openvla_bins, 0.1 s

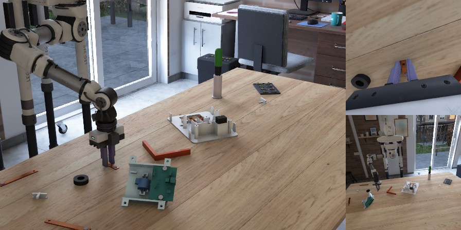R -215 156 1665, 0 93 37, 70 -27 67, 16. Base. Camera 779, 0 -93 -37

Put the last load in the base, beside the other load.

128 128 128 128 128 128 1 128 128 128
